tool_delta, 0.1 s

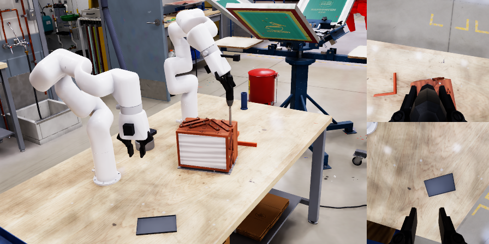R -209 617 1229, 0 100 0, 97 0 -23, 34. L 162 511 1599, 45 86 -24, -46 -1 -89, 34. Camera 907, -3 39 92, 100 7 0

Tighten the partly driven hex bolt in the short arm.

R500500500 L500500498500500500466
